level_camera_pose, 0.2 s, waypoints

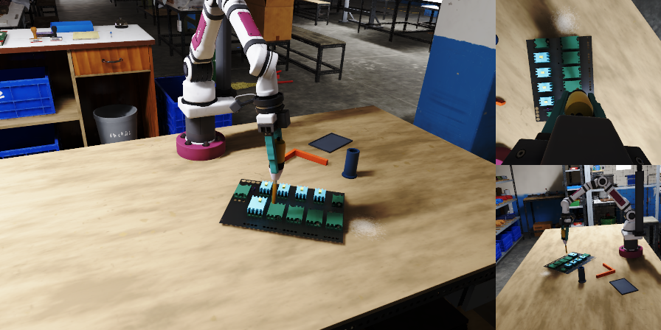R 83 454 862, 18 98 -6, -38 1 -93, 37. Camera 621, 1 47 88, 100 -2 0
R521614465518598494462501407037

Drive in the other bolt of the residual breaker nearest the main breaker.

R524616462518598492461500408001
